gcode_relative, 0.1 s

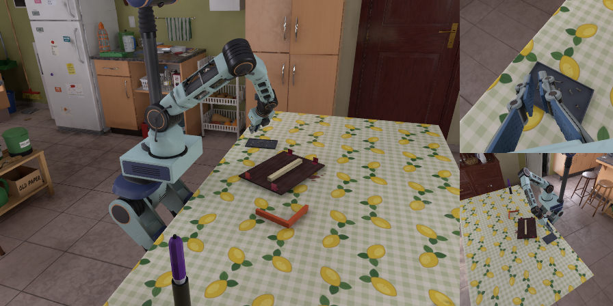R 246 438 89, -38 57 -73, 69 70 19, 10. Base. Camera 677 -1083 726, -31 85 -43, 94 33 -3

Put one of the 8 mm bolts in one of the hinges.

G91 G1 X-2.4 Y-2.1 Z-6.4 A1.8 B5.2 C-2.6 S10.3
